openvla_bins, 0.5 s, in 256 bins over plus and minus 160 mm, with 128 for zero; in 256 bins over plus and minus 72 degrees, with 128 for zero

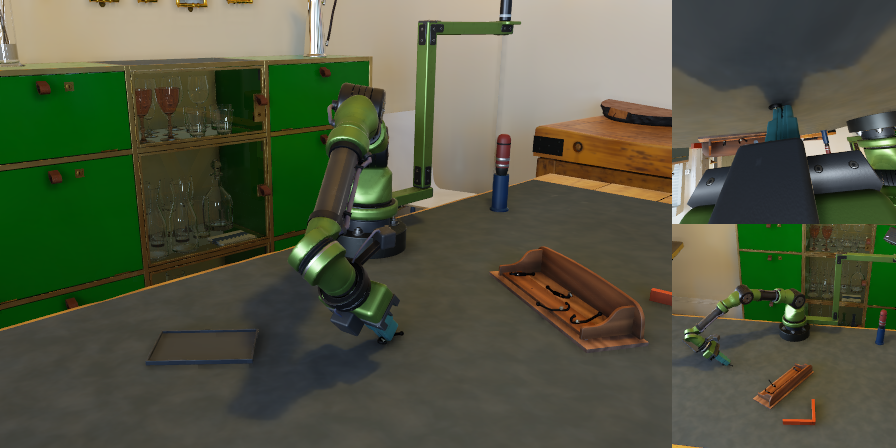R 74 155 956, 45 53 72, -77 -19 61, 1. Camera 443, 0 -96 -29

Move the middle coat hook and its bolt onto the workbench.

125 128 131 128 128 128 0
